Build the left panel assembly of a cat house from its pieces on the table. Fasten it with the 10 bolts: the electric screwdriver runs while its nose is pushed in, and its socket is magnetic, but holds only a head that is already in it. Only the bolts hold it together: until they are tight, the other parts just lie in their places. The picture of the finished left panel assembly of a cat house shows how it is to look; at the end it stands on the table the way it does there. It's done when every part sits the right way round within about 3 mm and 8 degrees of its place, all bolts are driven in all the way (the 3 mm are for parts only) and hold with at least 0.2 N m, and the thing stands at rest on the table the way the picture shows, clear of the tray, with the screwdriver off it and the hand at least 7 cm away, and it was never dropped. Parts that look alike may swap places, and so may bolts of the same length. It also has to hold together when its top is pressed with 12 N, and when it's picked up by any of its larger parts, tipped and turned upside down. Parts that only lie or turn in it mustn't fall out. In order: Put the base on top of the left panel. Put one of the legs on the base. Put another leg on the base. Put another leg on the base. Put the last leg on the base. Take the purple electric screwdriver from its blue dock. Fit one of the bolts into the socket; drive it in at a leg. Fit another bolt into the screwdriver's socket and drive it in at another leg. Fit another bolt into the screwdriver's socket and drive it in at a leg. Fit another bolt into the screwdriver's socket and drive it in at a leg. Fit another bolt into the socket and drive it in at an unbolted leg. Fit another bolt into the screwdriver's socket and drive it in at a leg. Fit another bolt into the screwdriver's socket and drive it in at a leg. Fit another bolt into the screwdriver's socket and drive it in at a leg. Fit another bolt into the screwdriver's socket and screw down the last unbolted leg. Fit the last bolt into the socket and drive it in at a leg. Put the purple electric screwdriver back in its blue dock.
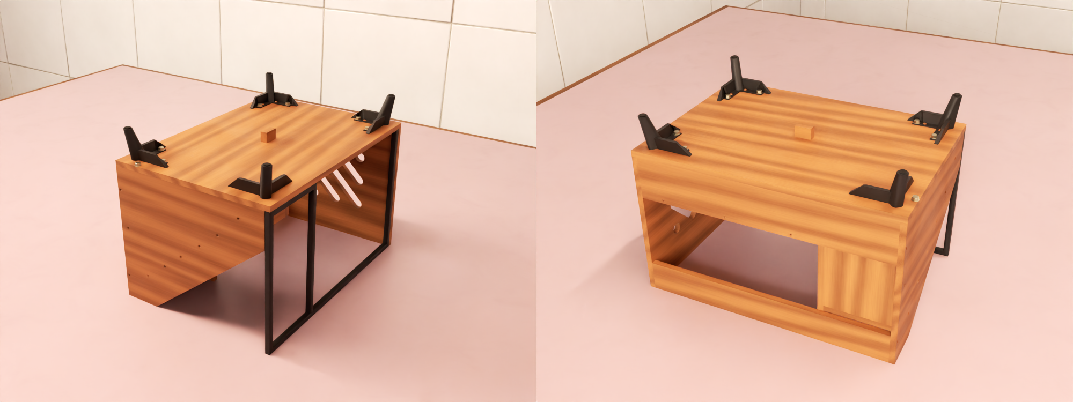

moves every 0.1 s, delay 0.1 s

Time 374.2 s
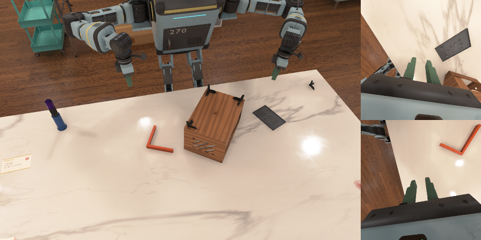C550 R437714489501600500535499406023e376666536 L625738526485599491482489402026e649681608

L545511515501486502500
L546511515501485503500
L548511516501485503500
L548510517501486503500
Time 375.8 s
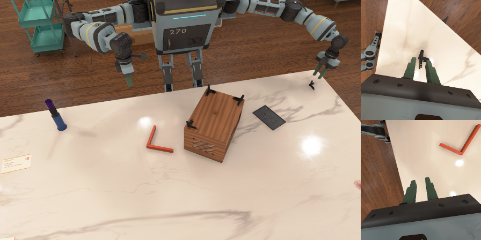C550 R437714489500600500535499406023e376666536 L693758549476596484554500416026e649686605

hold
hold
hold
hold
hold
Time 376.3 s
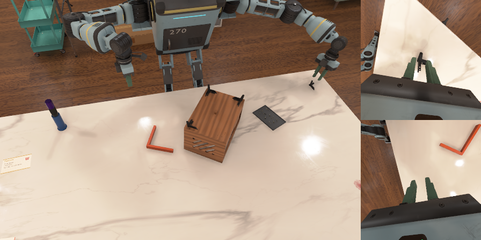C550 R437714489500600500535499406023e376666536 L694760549476596484554500416026e648687604

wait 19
L499502500
L499505500
L498510499
L497513498
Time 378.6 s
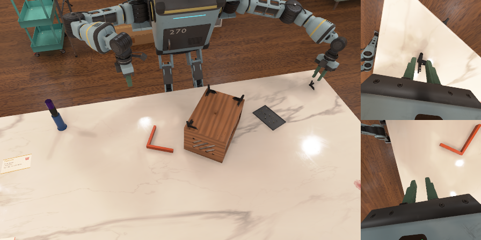C550 R437714489501600500535499406023e376666536 L693762549476596484554500416026e648688604

L496515498
L495515497
L496513498
L498509499
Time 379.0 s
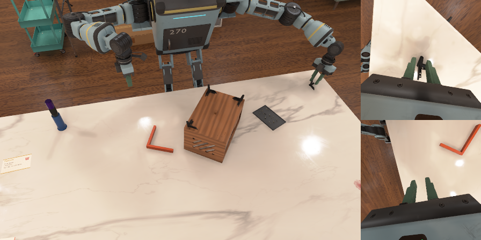C550 R437714489501600500535499406023e376666536 L691768548476596484554500416026e648690602

L499506500
L500504499
hold
hold
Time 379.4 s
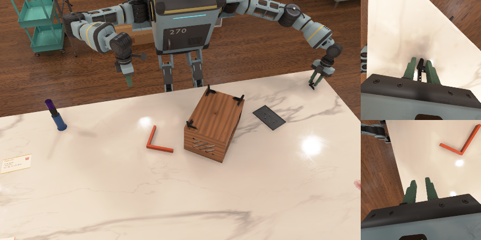C550 R437714489501600500535499406023e376666536 L691770547476596484554500416026e648692601

L500501500500500500492
hold
hold
L500501500500500500492
hold
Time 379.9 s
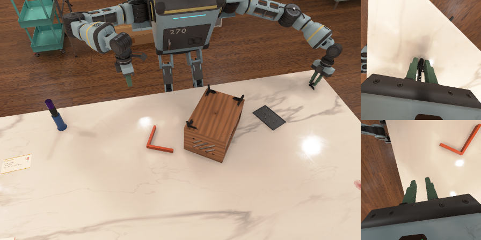C550 R437714489501600500535499406023e376666536 L691770547476596484554500416013e647692601

L500501500500500500495
hold
L500501500500500500495
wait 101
L500500500
L500497500
L500493500
L499488500500499500500
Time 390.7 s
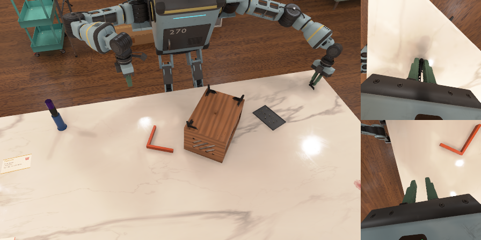C550 R437714489500600500535499406023e376666536 L691770547476596485554500416012e648691602

L496486497500498501500
L491483492501494502500
L484483486501489504500
L476485480501483506500
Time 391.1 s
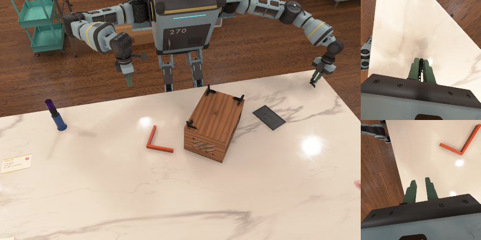C550 R437714489500600500535499406023e376666536 L688763545475596484559502420012e649687606

L470486475501478508500
L465485469501474509500
L462483466502473510500
L459482464502473511500e501493499
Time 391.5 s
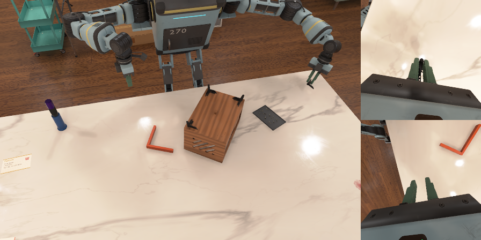C550 R437714489500600500535499406023e376666536 L675757533471593476582511444012e649685608

L458481464502473512500
L458482465503473513500
L459484466503474514500
L459485466503474514500
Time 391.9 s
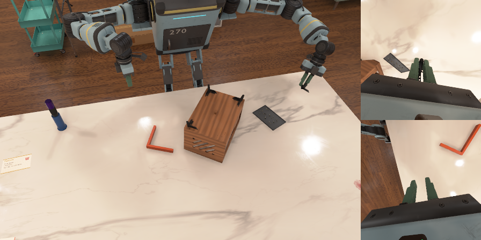C550 R437714489500600500535500406023e376666536 L659750520468589468594526476012e649684607

L461485466504474514500
L463484465504474515500
L462483464504475516500
L460483466505476516500e498499482
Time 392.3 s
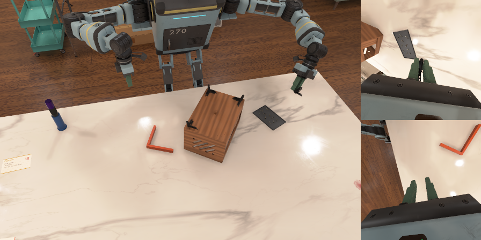C550 R437714489500600500535499406023e376666536 L642743505463584460588545514012e649685602

L458483466505476517500
L459482467505476517500
L462481467505477518500
L462483466506477519500
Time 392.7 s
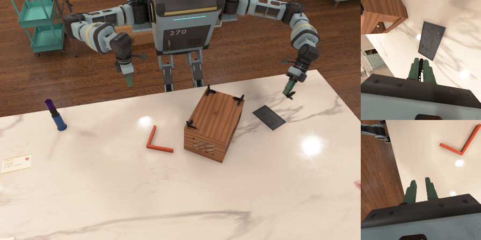C550 R437714489501600500535499406023e376667536 L623734488459577451560563549012e647685591

L462484466506478519500
L460483466506478519500e490497474
L460483467506479520500
L460485467506480520500
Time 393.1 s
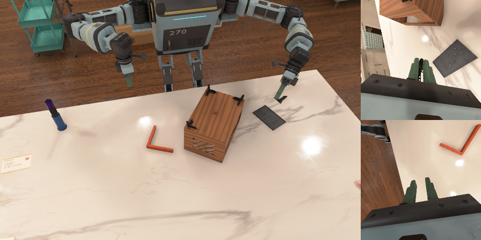C550 R437714489500600500535500406023e377666536 L608728475456570444526569567012e644685582

L461490466507480521500
L461486463507480521500e484497468
L460485463507481522500
L460484463507482522500
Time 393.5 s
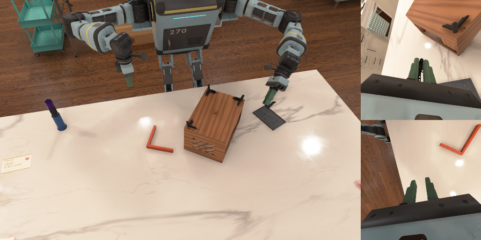C550 R437714489500600500535499406023e377666536 L591722460453562437484564575012e638684569

L460482464507482523500
L460484467508482523500e474493470
L460484468508483524500
L460485466507484524500
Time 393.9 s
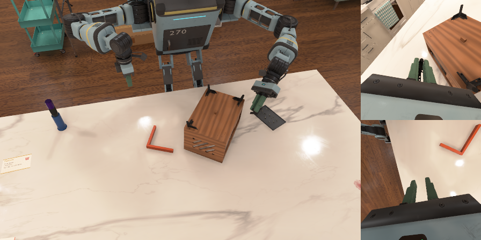C550 R437714489500600499535499406023e377666536 L572714443451552430441540571012e624682552

L461493466508485524500
L460496467508486525500e464501473
L462502470508487524500
L466508473507488522500
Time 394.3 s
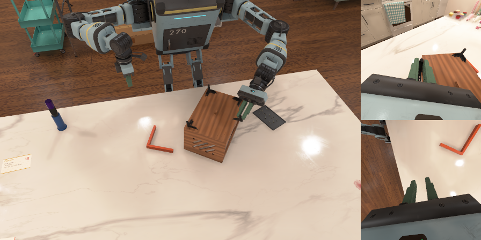C550 R437714489500600500535500406023e377666536 L557711430449544426421510560012e613683542

L472514477506490519500
L481517482504493514500
L489517488503495508500
L496515494
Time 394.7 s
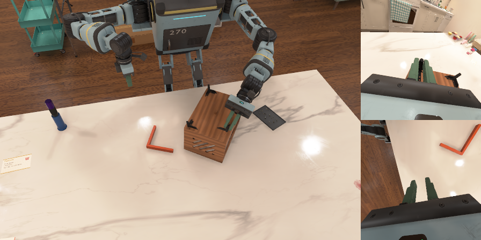C550 R437714489500600500535499406023e377666536 L544715420449536422414482548012e598689535

L499512498500499501500
L501510500
L502506500
hold
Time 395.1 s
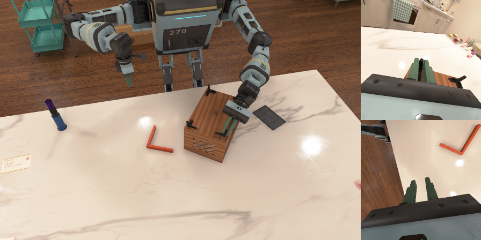C550 R437714489500600500535499406023e377666536 L543721418450535421414479546012e594693535

hold
hold
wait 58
L500501500
L499503499501500500500
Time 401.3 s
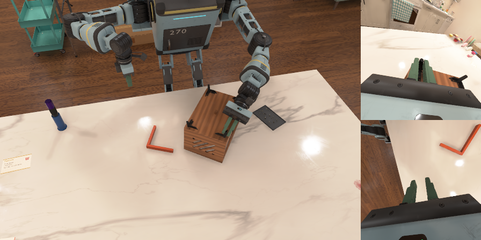C550 R437714489500600500535499406023e376666536 L543721418450535421414479546012e594693535

L499505499
L500506499501500499500
L500506500
L499504500
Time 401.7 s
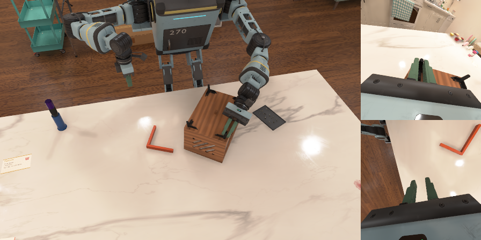C550 R437714489500600500535499406023e376666536 L543723418450537422413479546012e593694534

L500503500
hold
hold
hold
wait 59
